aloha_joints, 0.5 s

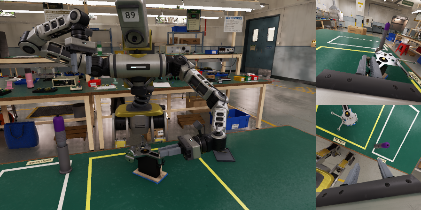R joints 143 64 -99 128 -60 100 17, 307 -230 1138, 24 1 -97, 72 -67 18, 52. L joints 50 34 -63 63 -30 60 -105, 531 69 873, 8 -99 -12, -100 -8 -6, 13. Torso joints 376. Base. Camera 1174 -16 1234, -95 10 -28, 11 99 -1
[0.872, 0.594, -1.102, 1.099, -0.529, 1.049, -1.825, 0.12, 2.503, 1.109, -1.725, 2.226, -1.044, 1.746, 0.300, 0.47, 0.376, 0.000, 0.000, 0.000]

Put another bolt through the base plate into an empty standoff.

[0.861, 0.570, -1.100, 1.057, -0.531, 1.064, -1.850, 0.08, 2.503, 1.109, -1.725, 2.225, -1.044, 1.746, 0.300, 0.47, 0.376, 0.000, 0.000, 0.000]
